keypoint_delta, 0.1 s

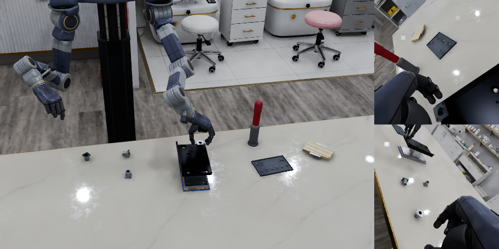R -511 987 1475, 14 98 -11, 77 -18 -61, 18, tips 15 24 125, 15 70 125, 6 44 74, -10 40 66, -21 39 59. L 76 1041 1389, -4 100 1, -99 -4 -13, 42, tips 15 -18 124, 24 -75 125, 6 -75 126, -10 -41 64, -21 -40 57. Base. Camera 1149, 1 57 82, 100 -2 0

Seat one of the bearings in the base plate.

R500500500t500500500i501500500m500500500r500500500l500500500 L500484501497500499505500500t500500500i500500500m500500500r500500501l500500502 B500500500
